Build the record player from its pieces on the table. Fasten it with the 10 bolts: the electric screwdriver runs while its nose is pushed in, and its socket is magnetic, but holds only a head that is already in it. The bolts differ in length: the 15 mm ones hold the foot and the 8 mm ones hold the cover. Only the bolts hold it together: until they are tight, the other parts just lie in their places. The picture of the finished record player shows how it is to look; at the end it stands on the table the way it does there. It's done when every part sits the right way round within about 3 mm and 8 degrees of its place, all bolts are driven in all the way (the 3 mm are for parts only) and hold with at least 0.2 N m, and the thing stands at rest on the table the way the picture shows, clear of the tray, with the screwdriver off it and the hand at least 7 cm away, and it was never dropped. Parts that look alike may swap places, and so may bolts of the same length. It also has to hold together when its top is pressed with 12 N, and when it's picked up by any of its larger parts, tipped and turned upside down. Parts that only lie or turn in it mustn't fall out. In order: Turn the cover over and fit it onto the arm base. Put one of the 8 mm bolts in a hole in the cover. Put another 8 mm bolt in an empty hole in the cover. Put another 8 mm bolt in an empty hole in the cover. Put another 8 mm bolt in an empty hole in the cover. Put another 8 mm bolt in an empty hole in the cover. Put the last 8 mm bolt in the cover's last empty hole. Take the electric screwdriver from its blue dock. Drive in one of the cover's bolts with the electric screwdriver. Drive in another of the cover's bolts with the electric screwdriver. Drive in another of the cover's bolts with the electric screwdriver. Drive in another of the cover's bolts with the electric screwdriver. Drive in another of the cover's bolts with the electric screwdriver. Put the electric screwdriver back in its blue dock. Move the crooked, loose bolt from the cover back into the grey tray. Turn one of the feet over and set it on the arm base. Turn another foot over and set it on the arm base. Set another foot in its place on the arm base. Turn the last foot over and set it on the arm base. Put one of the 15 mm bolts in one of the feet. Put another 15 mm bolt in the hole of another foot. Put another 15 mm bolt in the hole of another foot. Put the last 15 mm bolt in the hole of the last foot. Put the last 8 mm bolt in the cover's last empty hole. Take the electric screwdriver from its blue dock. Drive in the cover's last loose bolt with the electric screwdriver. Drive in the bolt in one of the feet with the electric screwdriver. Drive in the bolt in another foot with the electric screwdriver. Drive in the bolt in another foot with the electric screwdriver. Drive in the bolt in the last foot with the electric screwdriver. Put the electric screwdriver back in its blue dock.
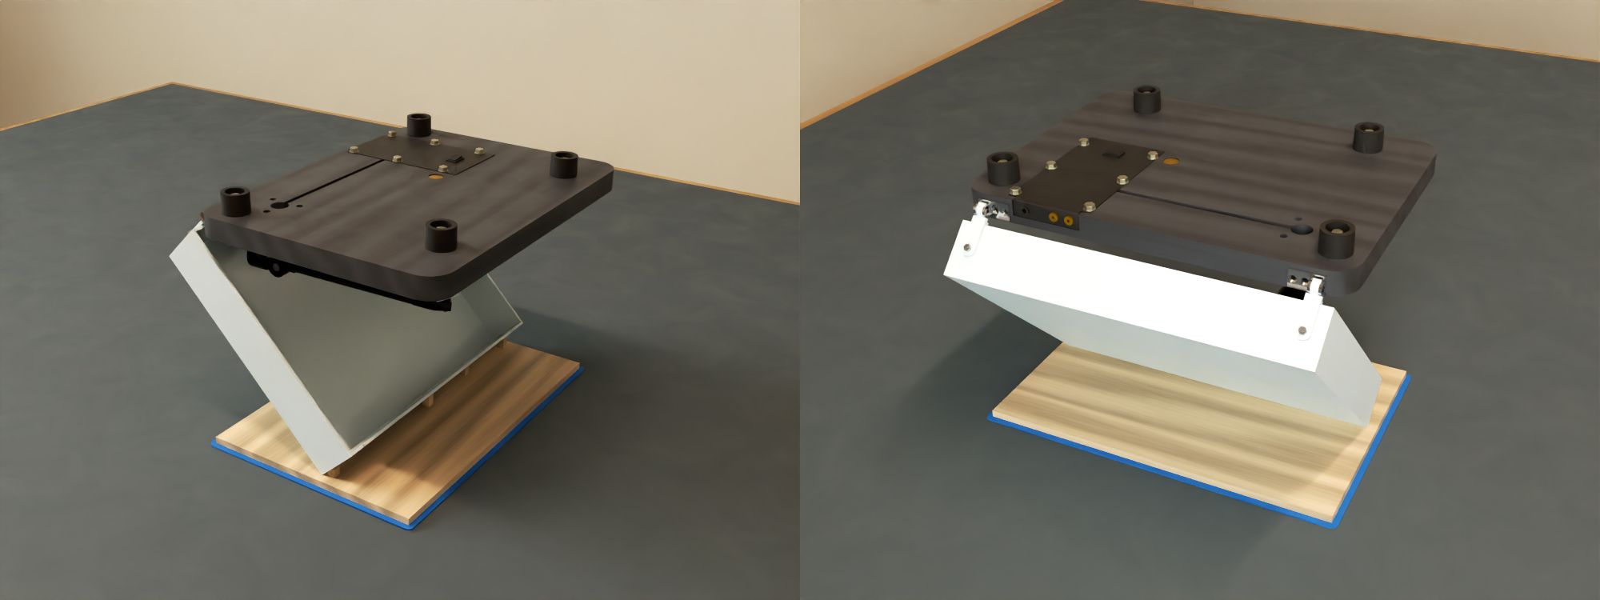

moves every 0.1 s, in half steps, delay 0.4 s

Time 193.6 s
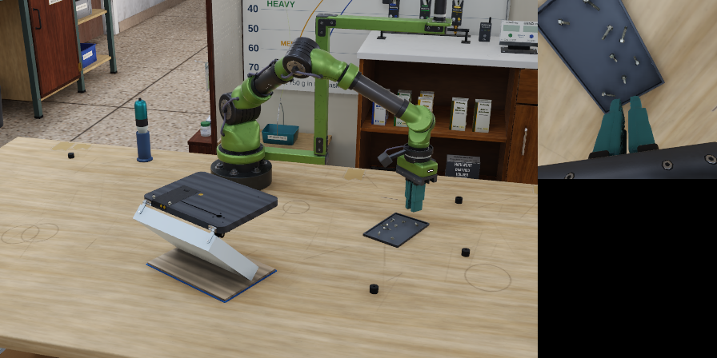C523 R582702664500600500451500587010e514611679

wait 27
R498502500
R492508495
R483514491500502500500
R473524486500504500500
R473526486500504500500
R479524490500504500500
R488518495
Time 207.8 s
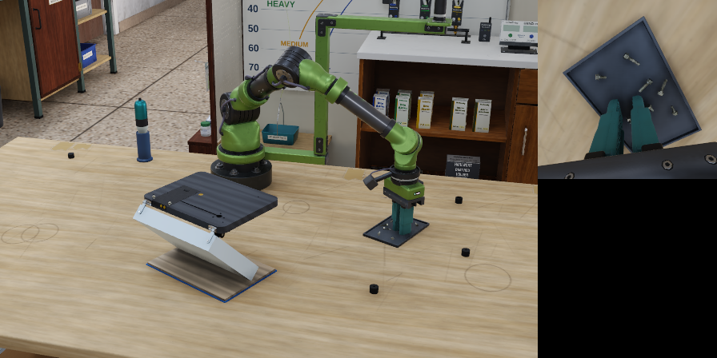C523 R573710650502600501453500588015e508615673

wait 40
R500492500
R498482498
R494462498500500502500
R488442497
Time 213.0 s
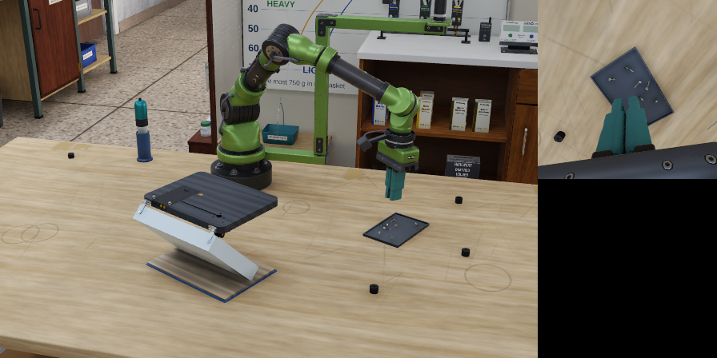C523 R564684647495600498454499589006e502603680

R396454474492504527500
R394460473492504527500
R392466473490504527500
R392472473490504529500
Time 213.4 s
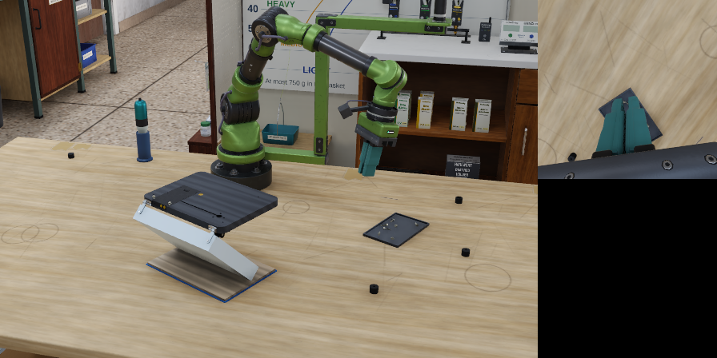C523 R547669644478597493456497590006e496594688

R390476471490504529500
R388478471490504527500
R388484471490504527500
R390490473488504527500
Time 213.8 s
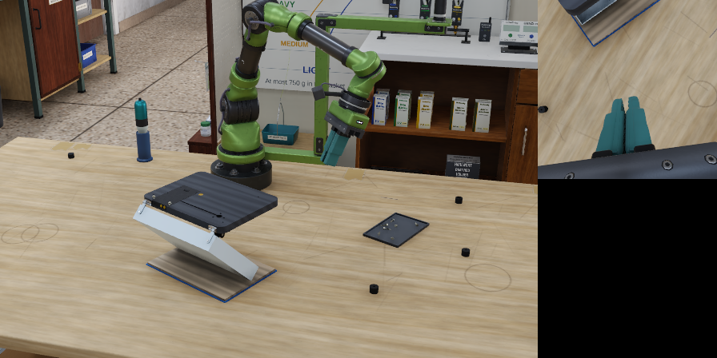C523 R524660638460591487460495591006e491589694

R392492473488502527500
R394490471488502527500
R392492471488502527500
R392496473488504527500
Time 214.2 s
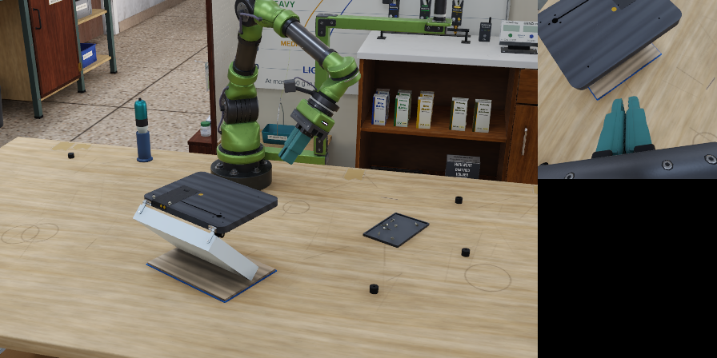C523 R500656632442579482464494593006e486586699

R394500475488504527500
R395506478488502527500e481504484
R395510478488502527500
R398514476488502525500
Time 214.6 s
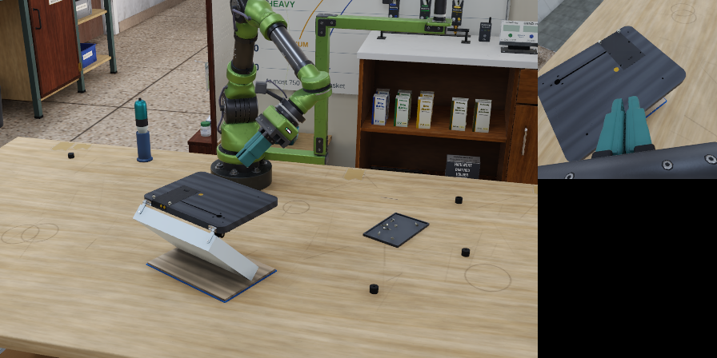C523 R476654626427564477467496594006e483585701

R409520479490500523500
R425524482490500519500
R449522486493500511500
R469518491498500506500
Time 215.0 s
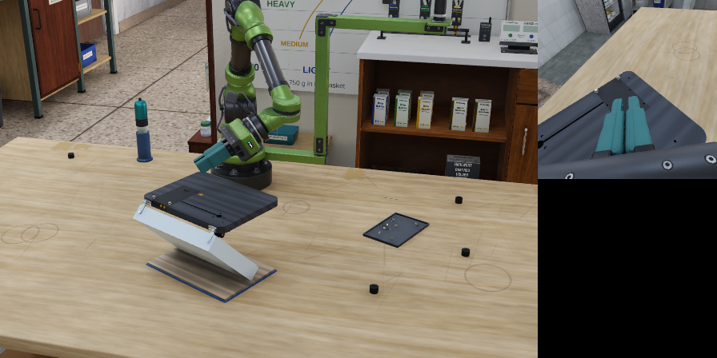C523 R453656621415546474469498595006e480586698

R486510497
hold
hold
hold
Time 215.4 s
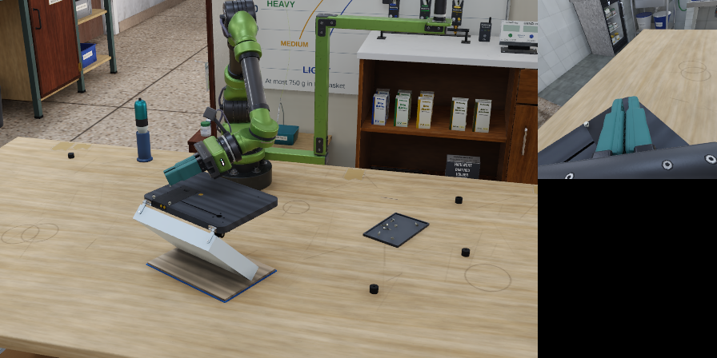C523 R439660618411535472470500595006e478589691

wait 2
R504506500
R506512502
R504512502
R502508500
hold
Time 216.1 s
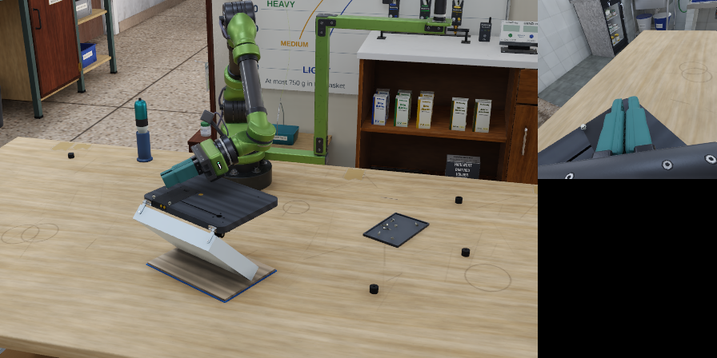C523 R438661617410534472470499595006e477589690

hold
hold
hold
hold
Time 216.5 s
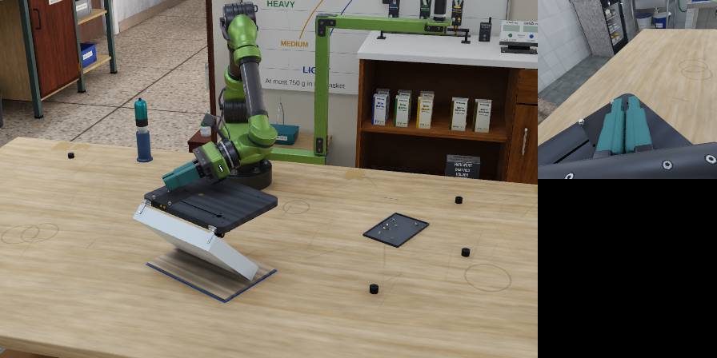C523 R438663618410534472470499595006e478590689

hold
R502500500
R500498498
R498498494
R494500494
R496506496
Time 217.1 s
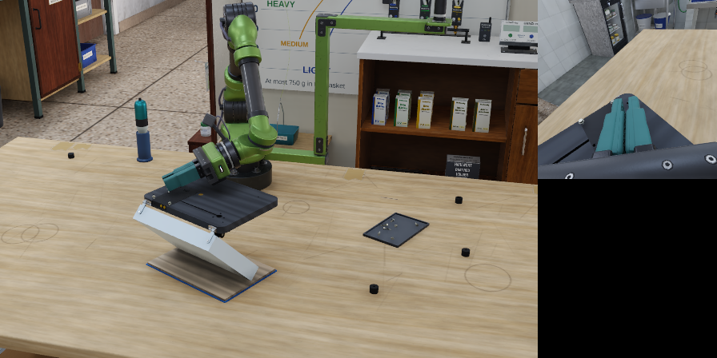C523 R439663618410534472470499595006e478590689

R498508498
R500508500500500500500
hold
hold
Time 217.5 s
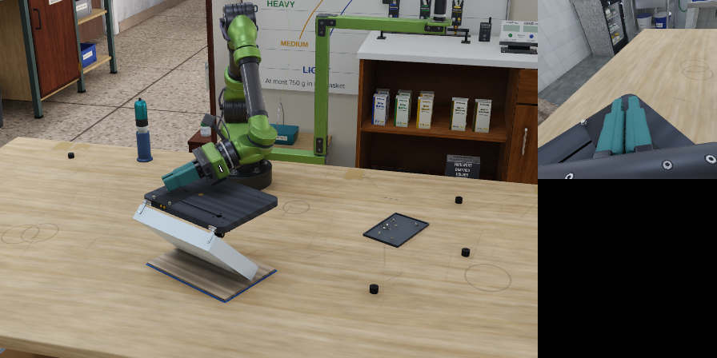C523 R438663617410534472470499595006e478590688

hold
hold
R500506500
R500502500
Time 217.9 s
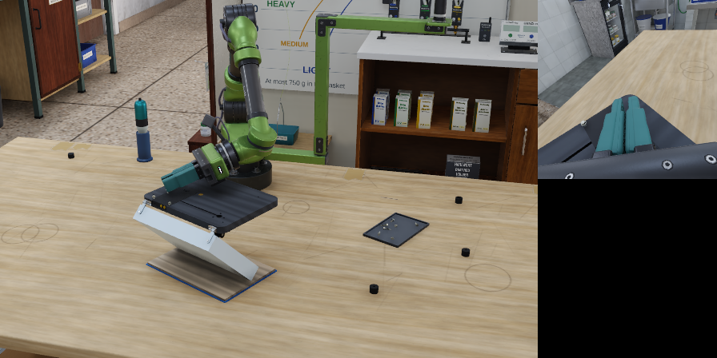C523 R438663617410533472470500595006e478591688

R500500500
R500498502
R500500502
R500504502
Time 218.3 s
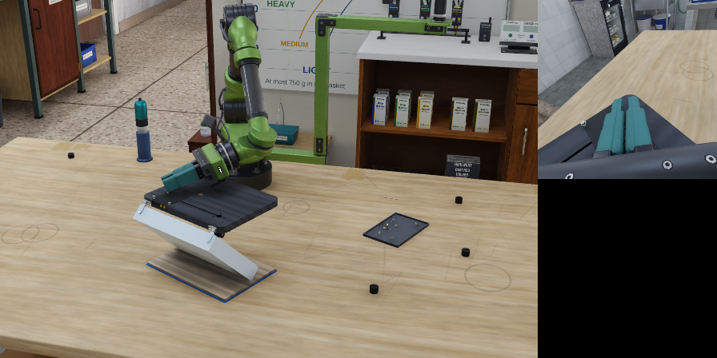C523 R438663617410533472470500595006e478591688

R500506502
hold
hold
hold
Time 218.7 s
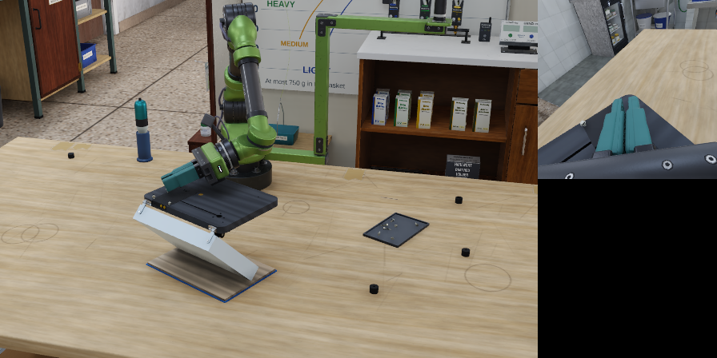C523 R438663617410534472470500595006e478590688

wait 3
R500502500
R500504500
R500506500
hold
hold
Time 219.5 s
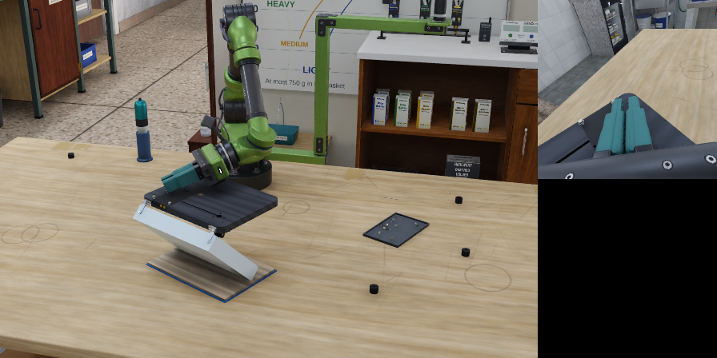C523 R438664617410534472470500595006e478591688

hold
hold
hold
hold
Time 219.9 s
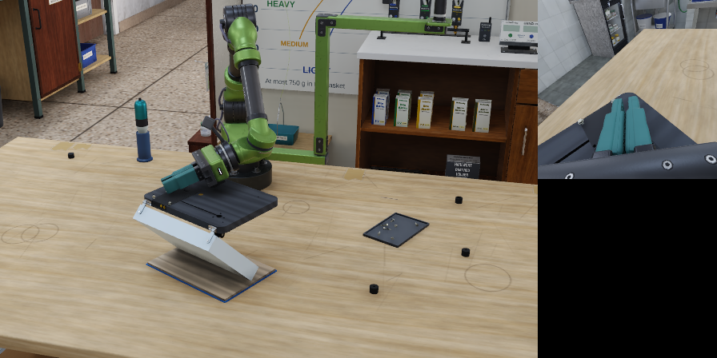C523 R438664617410533472470500595006e478591688

hold
R500502502500500500514
R500502502500500500508
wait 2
R500502500
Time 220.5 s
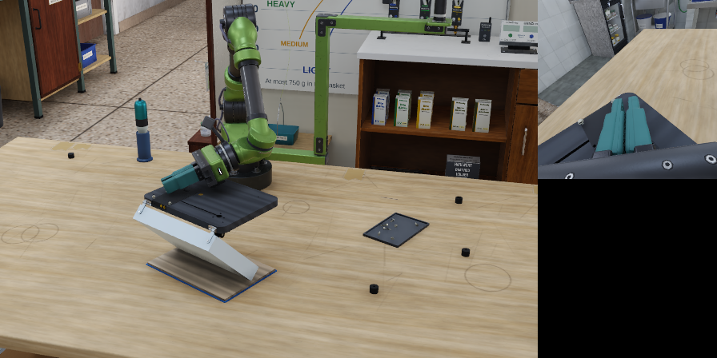C523 R438664617410533472470500595006e478591688

hold
hold
R502494500
R506486500
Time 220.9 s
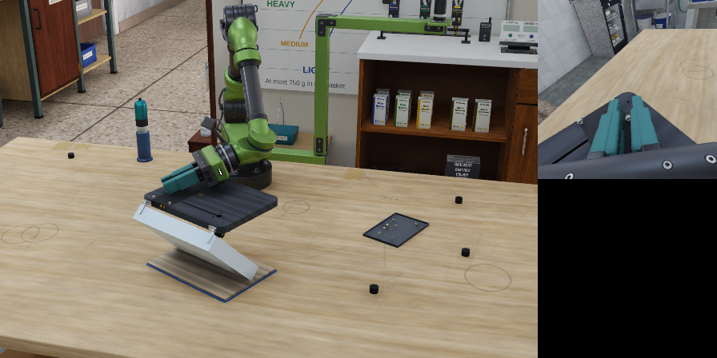C523 R438665617410533472470500595014e478591688

R510480503
R512478505
R508486505
R504494500
hold
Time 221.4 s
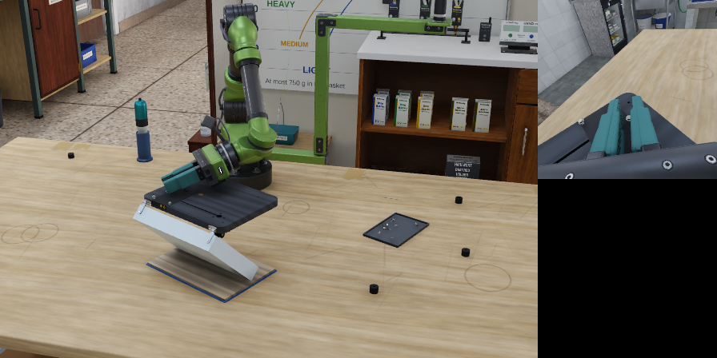C523 R438663617410533472470500595014e478590688

R500500500
hold
hold
hold
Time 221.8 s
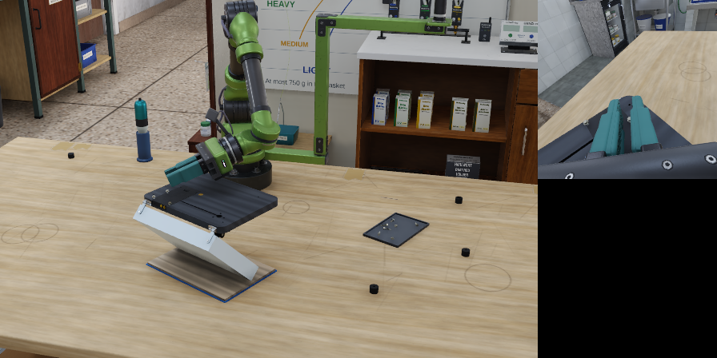C523 R440660618410533472470500595014e478589690

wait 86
R502498500
R508492501504500498500
R518484501506498496496
R536476507515494493500
R553472512523492490500
R573472518531488484506
R590476523538484481500
